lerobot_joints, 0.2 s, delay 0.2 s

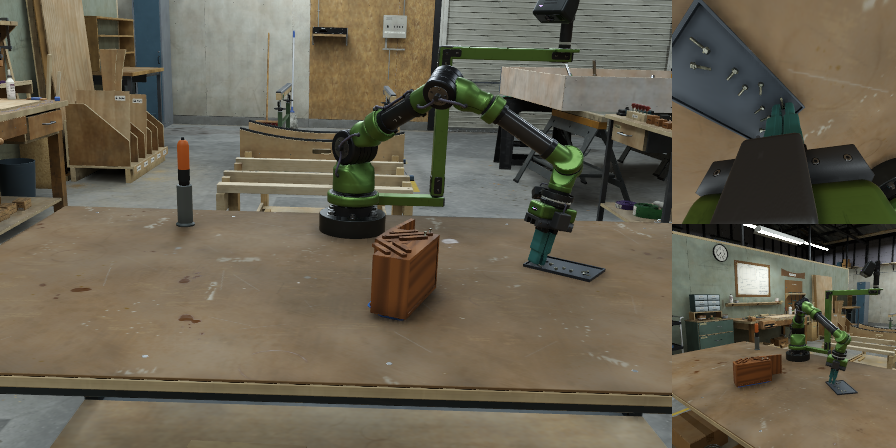R joints -40 54 36 79 -61 82 41, 250 407 18, 4 -21 -98, 34 -92 21, 6. Camera 1688 -30 473, -97 -1 -26, -1 100 3
{"j1.pos": -40.3, "j2.pos": 54.3, "j3.pos": 35.5, "j4.pos": 79.1, "j5.pos": -61.5, "j6.pos": 81.7, "j7.pos": 41.1, "grip.pos": 6}

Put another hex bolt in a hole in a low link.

{"j1.pos": -39.4, "j2.pos": 51.8, "j3.pos": 35.8, "j4.pos": 78.3, "j5.pos": -60.2, "j6.pos": 85.3, "j7.pos": 38.0, "grip.pos": 0}
